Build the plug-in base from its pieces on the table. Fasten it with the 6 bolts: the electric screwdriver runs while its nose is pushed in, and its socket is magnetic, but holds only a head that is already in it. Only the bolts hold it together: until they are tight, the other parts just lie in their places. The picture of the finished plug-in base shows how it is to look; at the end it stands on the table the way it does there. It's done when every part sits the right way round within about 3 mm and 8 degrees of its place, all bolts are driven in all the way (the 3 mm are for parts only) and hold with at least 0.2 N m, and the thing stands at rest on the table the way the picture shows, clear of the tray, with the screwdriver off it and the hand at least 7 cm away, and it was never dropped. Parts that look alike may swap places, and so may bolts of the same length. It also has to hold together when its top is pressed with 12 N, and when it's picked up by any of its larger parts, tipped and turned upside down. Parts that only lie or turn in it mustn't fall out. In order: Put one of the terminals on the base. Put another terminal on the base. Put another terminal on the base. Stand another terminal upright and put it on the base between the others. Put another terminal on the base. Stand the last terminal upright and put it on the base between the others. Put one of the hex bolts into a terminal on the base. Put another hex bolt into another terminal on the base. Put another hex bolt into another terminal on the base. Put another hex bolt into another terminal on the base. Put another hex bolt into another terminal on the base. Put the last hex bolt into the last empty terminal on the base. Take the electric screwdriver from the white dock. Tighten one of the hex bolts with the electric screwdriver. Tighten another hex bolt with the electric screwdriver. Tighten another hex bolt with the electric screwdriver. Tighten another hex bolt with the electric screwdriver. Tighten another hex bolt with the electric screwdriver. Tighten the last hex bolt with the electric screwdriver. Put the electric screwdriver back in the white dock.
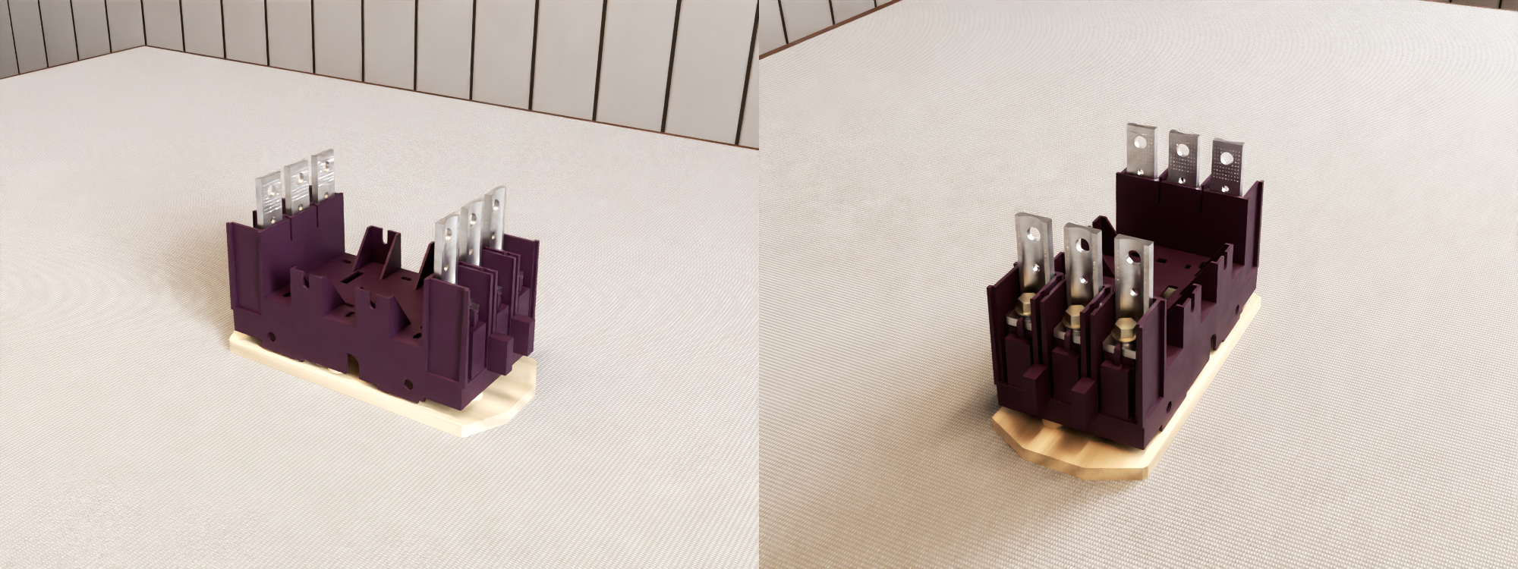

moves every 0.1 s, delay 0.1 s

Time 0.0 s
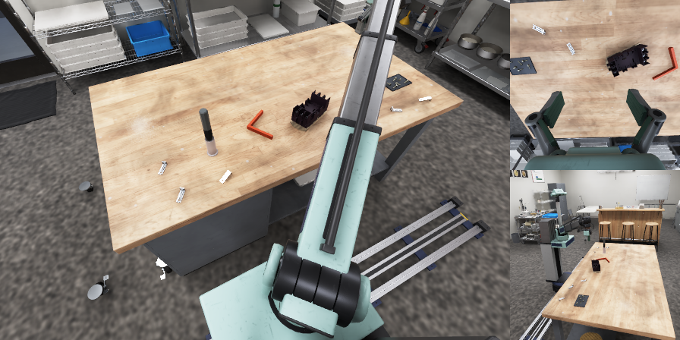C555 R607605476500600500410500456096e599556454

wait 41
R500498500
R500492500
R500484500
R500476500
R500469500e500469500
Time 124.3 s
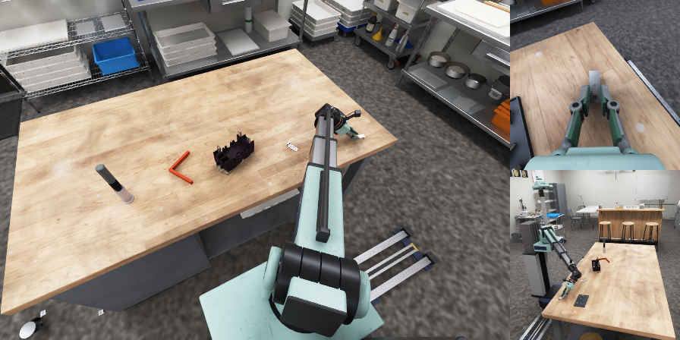C555 R624719460578562500500500400017e573677437

R503492500501507518500
R503494500501508520500
R503495501502508521500
R503496500502508522500
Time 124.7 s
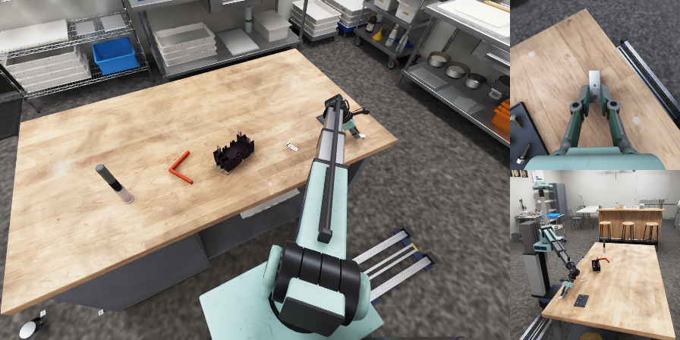C555 R625716460563577495492500400017e581668439

R503496500503508522500
R503496499503508522500
R503496499504508521500
R503495499504508521500
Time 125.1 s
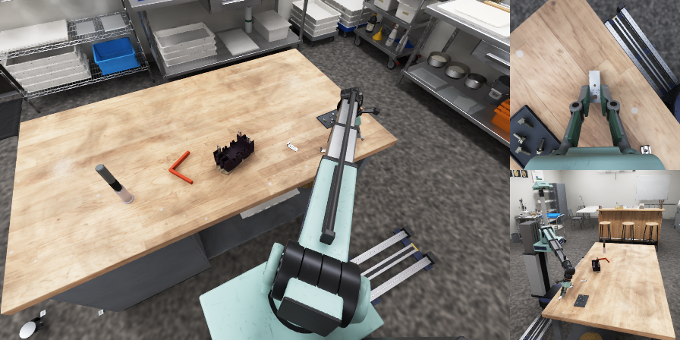C555 R626715460540591492482500402017e593659441

R504496499505508521500
R504496499506508521500
R504496499506508521500
R504497499506508521500
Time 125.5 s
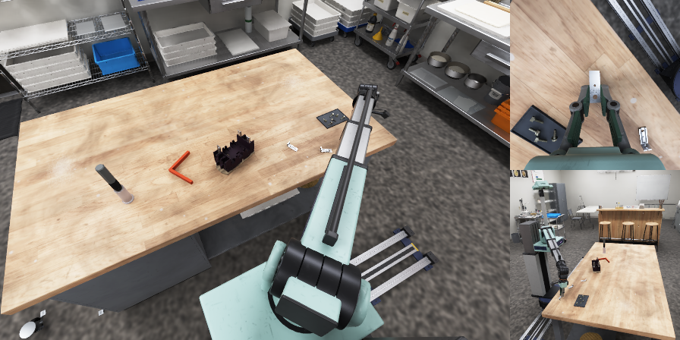C555 R627714459516599495473500404017e606654440

R503497499507508520500
R504498498508508520500
R503497498508508520500
R504497498508508520500
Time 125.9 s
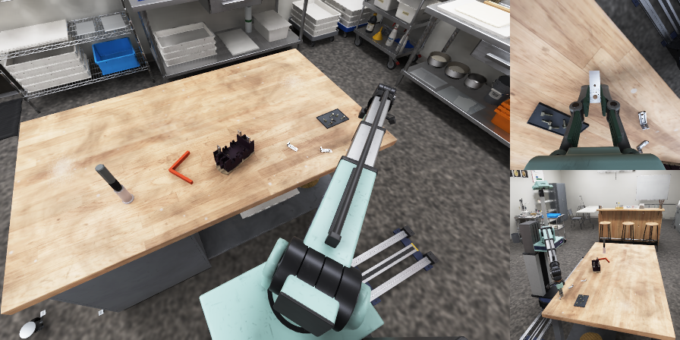C555 R628713459491600503463500407017e620652436

R503498498509508520500
R503498498510508520500
R503498497510508519500
R503498498510508519500
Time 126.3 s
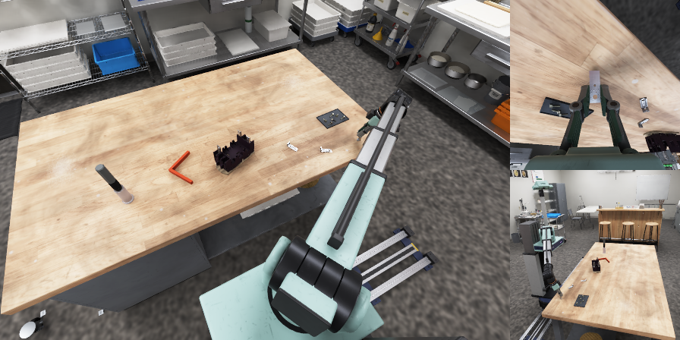C555 R629712458466593517454500411017e635655428

R503498498511508519500
R503499498511508519500
R503499497512508518500
R502499497512508517500
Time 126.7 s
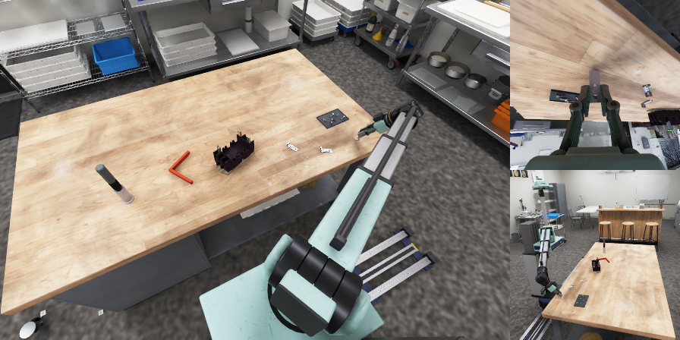C555 R630712458451582531446499416017e642659422

R502500498511508516500
R502503498510507514500
R501507499508505511500
R501508499506503507500
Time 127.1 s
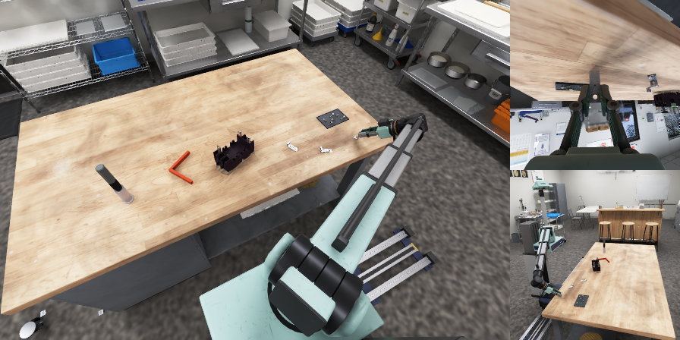C555 R631712457440565546438499421017e649669412

R501507499
R500506500501501501500
hold
hold
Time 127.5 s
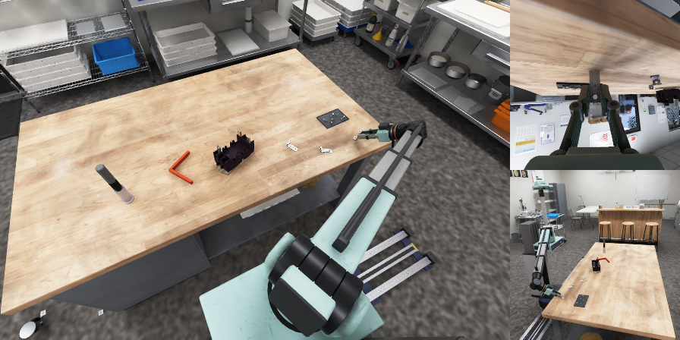C555 R631714457439562549437500422017e650673411

R500500500
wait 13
R500501500
hold
R500502500500501500500
R500503500
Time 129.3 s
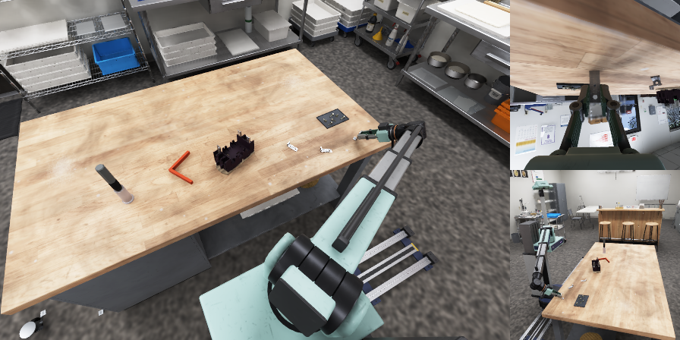C555 R631715457439562549437500422017e650673411

hold
R500502500500501500525
hold
hold
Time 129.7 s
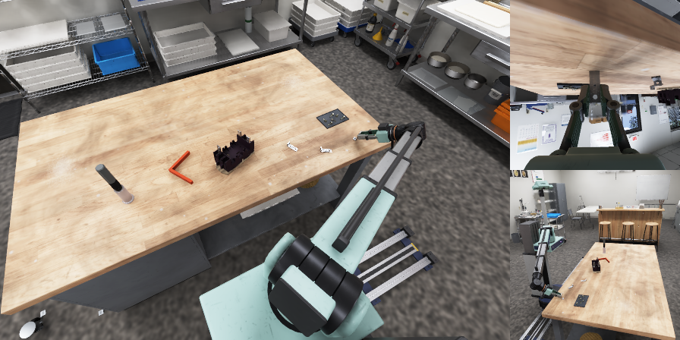C555 R631715457439562550436500423020e650674410

hold
hold
R500500500499501499500
R500500499499502498500
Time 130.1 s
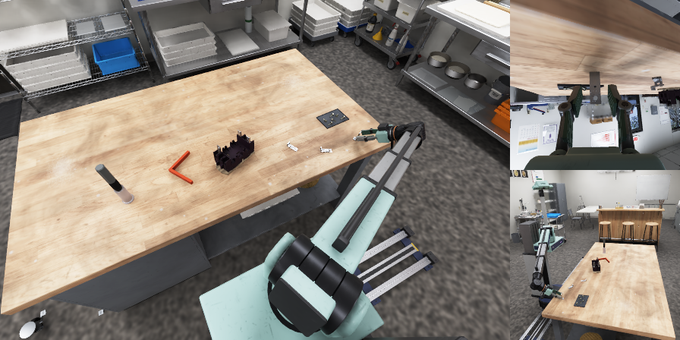C555 R631716457440562550436500423042e649674410

R499500499498506497500
R499499500496510496500
R498499500494514494500
R498498500493517493500
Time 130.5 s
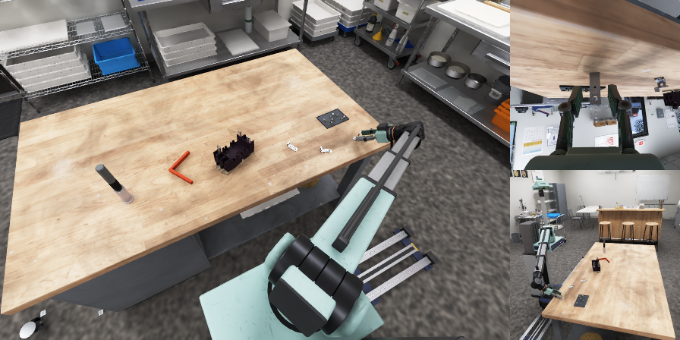C555 R630715457446566552430500428042e645671408

R498499499492519493500
R498498500491520493500
R497499500490520494500
R497499500490520494500
